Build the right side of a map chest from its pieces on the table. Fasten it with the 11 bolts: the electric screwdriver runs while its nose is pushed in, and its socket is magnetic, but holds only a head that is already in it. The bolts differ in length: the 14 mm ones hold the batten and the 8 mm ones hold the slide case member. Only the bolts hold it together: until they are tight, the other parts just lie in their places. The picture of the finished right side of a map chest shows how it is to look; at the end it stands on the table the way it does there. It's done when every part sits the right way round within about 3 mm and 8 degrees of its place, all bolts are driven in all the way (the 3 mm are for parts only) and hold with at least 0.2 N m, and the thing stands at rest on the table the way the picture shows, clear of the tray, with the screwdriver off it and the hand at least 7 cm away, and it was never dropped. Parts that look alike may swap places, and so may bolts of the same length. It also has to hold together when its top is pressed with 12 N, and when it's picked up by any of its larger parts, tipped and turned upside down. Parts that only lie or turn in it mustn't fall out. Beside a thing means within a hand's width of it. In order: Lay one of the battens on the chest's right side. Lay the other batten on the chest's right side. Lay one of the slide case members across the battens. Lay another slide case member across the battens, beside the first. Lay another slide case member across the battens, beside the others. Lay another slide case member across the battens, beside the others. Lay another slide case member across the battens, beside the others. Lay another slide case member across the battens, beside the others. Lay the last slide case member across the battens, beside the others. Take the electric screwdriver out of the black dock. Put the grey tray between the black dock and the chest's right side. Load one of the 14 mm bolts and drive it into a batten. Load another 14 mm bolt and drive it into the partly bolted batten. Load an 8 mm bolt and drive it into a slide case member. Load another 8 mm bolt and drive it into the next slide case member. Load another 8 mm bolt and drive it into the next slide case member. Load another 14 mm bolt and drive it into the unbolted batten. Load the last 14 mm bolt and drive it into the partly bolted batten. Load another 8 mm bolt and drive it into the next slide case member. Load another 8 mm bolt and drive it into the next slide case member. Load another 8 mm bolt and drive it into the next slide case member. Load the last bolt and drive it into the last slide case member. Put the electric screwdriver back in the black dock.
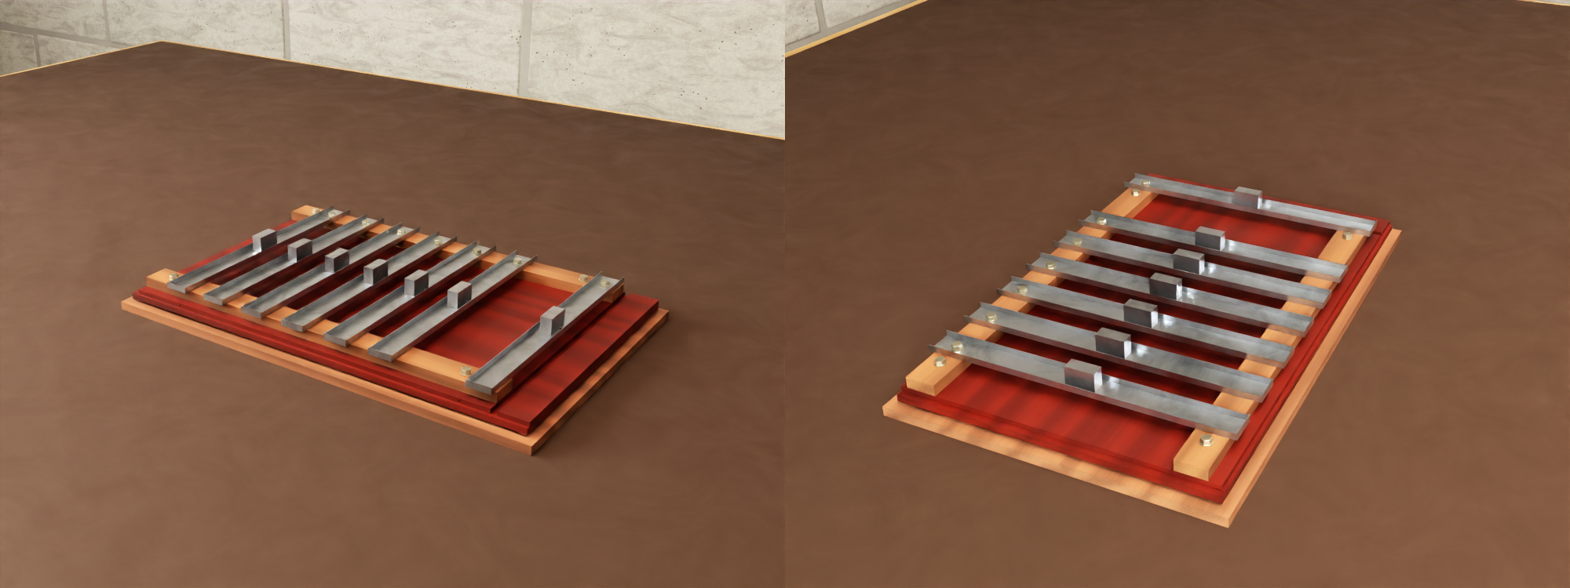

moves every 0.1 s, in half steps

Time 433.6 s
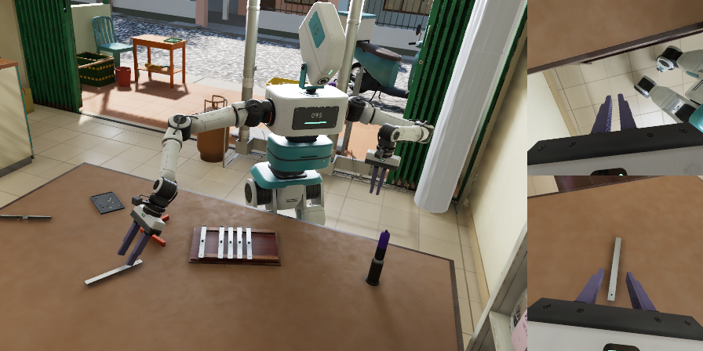C528 R409725513457582463435500576052e438643609 L638700617500600499410500543015e691647667

R492536494498500501492
R497532497
R497526500500500500492
R500514500
R500502500500500500494
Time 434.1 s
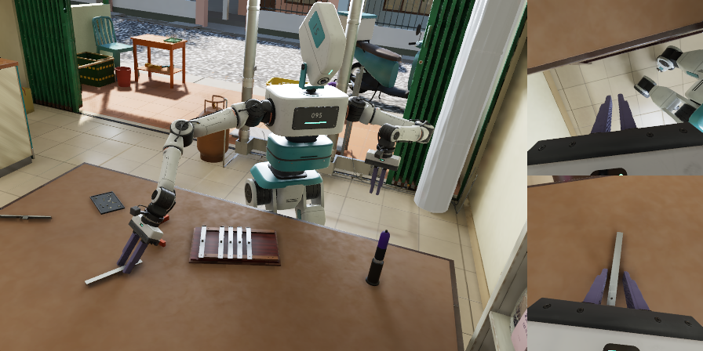C528 R408732513457582463435500576036e440646607 L638700617500600499410500543015e691647667

hold
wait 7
R500500500500500500492
hold
hold
hold
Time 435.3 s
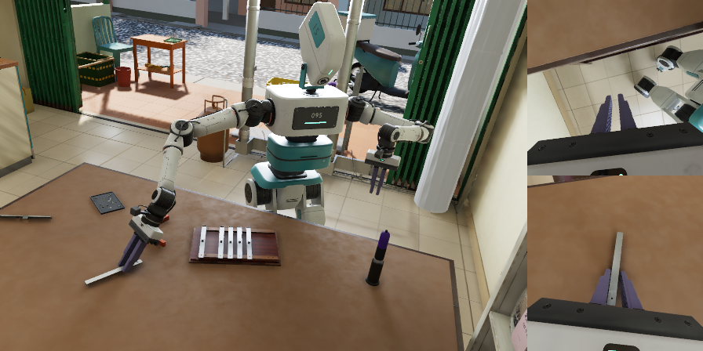C528 R408732513457582463435500576022e440646607 L638700617500600499410500543015e691647667

R500500500500500500492
hold
R500500500500500500493
hold
R500500500500500500493
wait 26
L500500500500500500504
R500486500 L497498497500500503500
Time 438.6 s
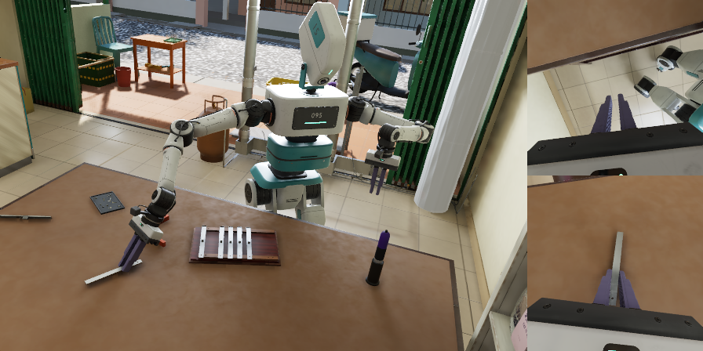C528 R408732513457582463435500576016e440646607 L638700617500600499410500543015e691647667

R500468500 L491496492498500507503
R500450500 L488496489498502510500
R504438502502500499500 L485494486498502513500
R528436510505504490500 L483492483497502515500
R558442521508508482500 L480492483496502517504
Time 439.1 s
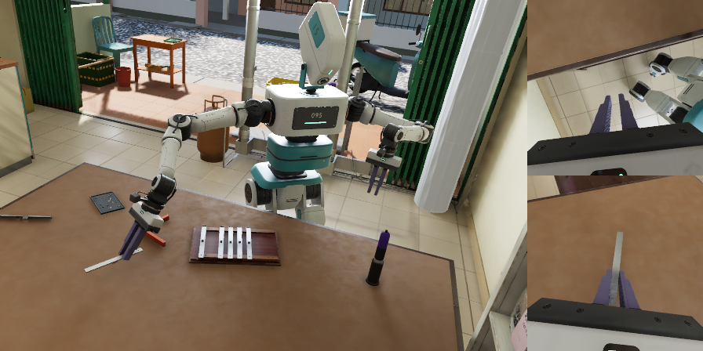C528 R410719514459584464436501577016e437641610 L634699613490599498411492544018e692647668

R583452529513508475500 L479492481494502518500
R594460532516510470500 L476490478496502520506
R600464535519512467500 L473490478496502520500
R601466534519512467500 L475492477496502520500
R604464534519512467500 L475490477496502520503
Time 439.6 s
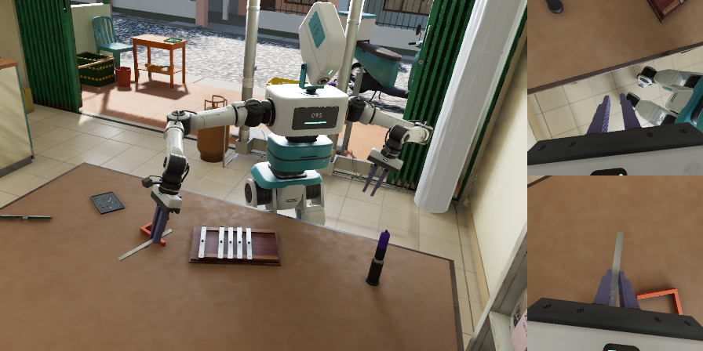C528 R432708521478595478443506582016e437639610 L628696608474596495414479546024e691649669

R604460534521512469500 L475490477494502521505
R602458536521514469500 L475488477494504521500
R604458537522514470500 L475488477496502520500
R605460539522512470500 L475488477496502520500
R606462540525512471500e514498477 L476488478494502521505
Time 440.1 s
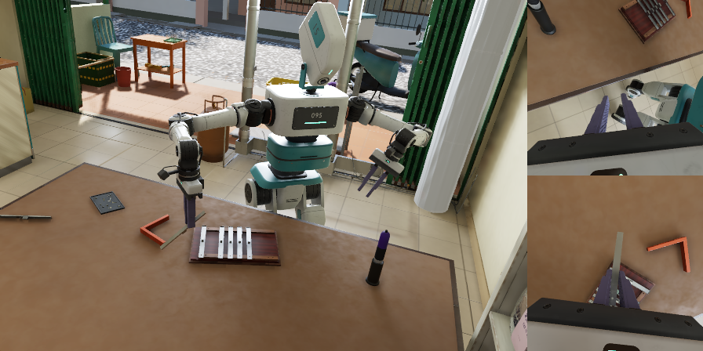C528 R463695532506600499456504590016e440639605 L620693601454589492421464549029e691652668

R609466540525514471500 L477488480493502519500
R611466539525514471500 L476488478493502519500
R608470539528512471500 L475486477494502521500
R605476536528512471500 L476488478496502520504
R608480536529514472500 L476488476496502520500
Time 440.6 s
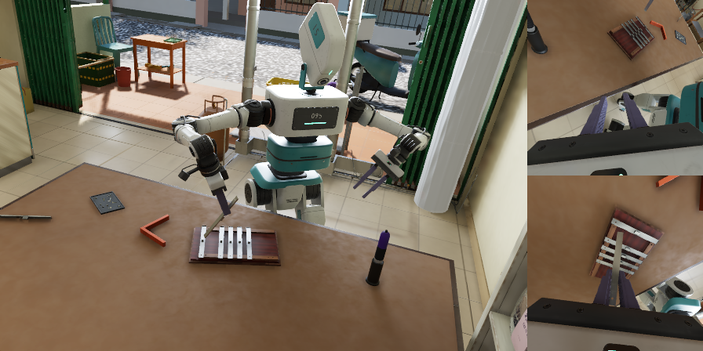C528 R492687542533592519467492594016e444640599 L614690595438578488430452553038e690656667

R609480537529512472500 L473488475494502521503
R609482537529512472500 L476488478493502519500
R608486536530512474500 L476486478493500519500
R605490536532510472500 L476486478494500521500
R605494536532510472500 L479486479494502521504
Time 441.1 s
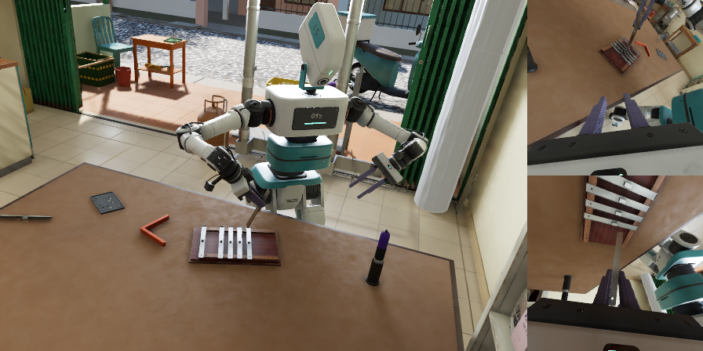C528 R521683553557573538473473593016e450645594 L607686589424564486441443557041e687661665

R607496534532510475500 L479488479494502518500
R608498536532508475500 L480486480494500518500
R605500536532508475500 L481488482496500517500
R601502534533508477500 L483490483495500515503e493510495
R601502534533506477500 L484490488495502512500
